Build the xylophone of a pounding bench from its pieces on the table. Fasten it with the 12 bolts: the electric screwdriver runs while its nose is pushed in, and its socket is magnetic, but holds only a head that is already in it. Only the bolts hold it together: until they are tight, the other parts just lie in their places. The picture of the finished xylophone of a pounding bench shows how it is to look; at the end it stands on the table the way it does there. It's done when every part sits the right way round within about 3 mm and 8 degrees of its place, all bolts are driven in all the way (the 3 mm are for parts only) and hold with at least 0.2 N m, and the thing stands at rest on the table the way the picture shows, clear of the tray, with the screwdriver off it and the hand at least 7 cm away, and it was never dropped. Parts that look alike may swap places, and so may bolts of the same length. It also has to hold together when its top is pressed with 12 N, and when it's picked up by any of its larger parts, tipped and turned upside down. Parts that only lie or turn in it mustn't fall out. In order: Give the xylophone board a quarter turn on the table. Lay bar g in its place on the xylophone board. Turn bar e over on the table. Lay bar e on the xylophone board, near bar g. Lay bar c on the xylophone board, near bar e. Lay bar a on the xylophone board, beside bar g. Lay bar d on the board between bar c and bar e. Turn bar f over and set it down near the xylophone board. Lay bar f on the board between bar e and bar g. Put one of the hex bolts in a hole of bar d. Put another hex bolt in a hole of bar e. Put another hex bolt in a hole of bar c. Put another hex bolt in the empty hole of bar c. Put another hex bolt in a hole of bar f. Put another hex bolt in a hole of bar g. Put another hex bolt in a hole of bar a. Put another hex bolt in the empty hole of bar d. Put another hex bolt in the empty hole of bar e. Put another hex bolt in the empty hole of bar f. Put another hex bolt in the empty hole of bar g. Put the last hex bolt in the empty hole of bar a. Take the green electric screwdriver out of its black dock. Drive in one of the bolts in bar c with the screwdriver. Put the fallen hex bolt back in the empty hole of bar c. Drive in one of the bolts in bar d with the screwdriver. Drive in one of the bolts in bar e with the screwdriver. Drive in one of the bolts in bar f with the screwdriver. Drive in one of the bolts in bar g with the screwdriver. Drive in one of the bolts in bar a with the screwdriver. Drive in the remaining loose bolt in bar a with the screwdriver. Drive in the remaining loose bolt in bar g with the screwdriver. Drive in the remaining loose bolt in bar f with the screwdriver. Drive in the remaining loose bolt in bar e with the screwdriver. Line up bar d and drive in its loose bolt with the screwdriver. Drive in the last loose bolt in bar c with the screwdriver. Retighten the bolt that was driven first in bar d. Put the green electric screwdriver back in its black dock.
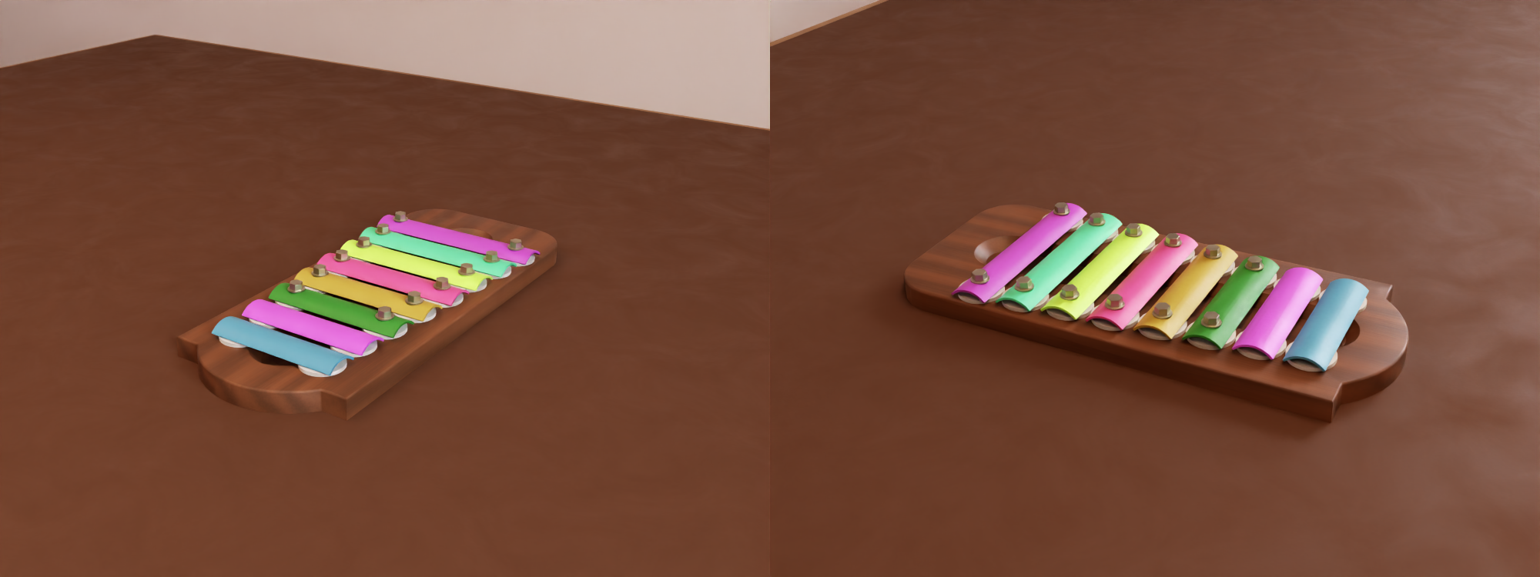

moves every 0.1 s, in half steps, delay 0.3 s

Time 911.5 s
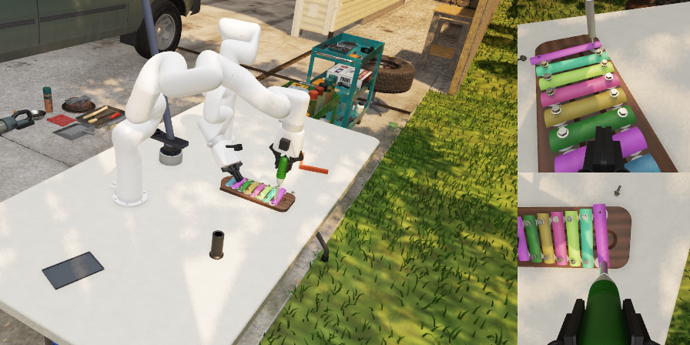C529 R548705630496600503591505458035e448621611 L509741660558557442430500429000e487614740

hold
hold
hold
hold
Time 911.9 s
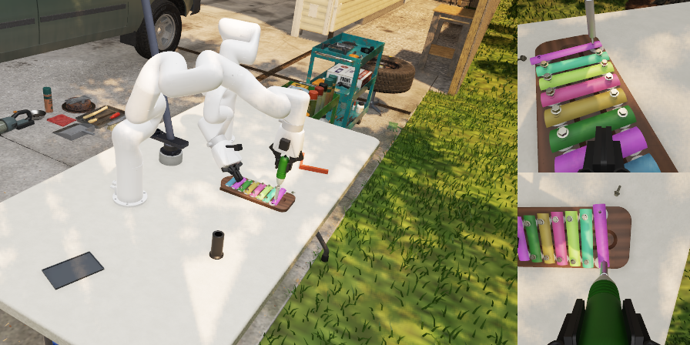C529 R548705630496600503591505458035e448621611 L509741660558557442430500429000e487614740

R500500500
hold
R497500499
hold
R498498501
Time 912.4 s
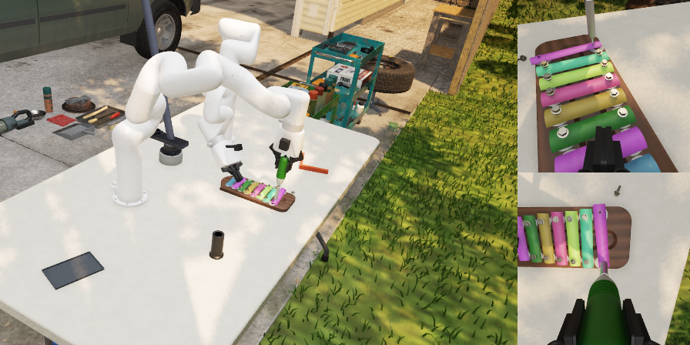C529 R548705630496600503591505458035e448621611 L509741660558557442430500429000e487614740

R498498501
R496498501499500498500
R496498501
R497498499
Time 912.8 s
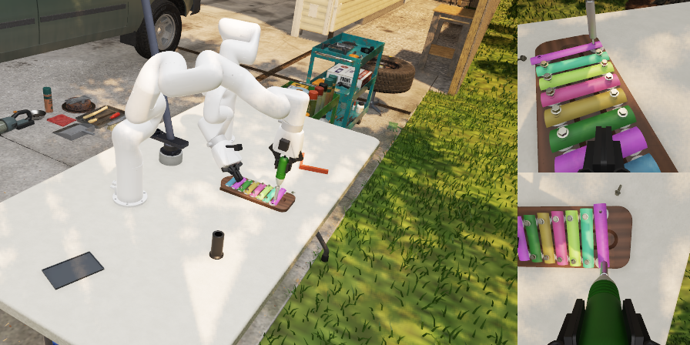C529 R547706630496600503591505458035e447620611 L509741660558557442430500429000e487614740

R497500499 L501510504
R496498501499500498500
R496498501
hold
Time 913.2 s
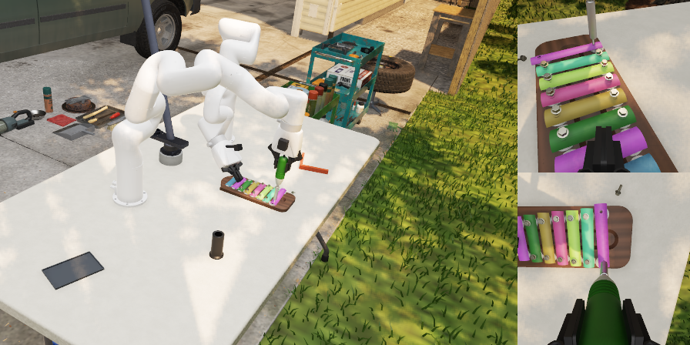C529 R547706630496600503591505458035e446620611 L509741660558557442430500429000e487614740

R497500499499500498500
R497498499
R496496501
R496498501
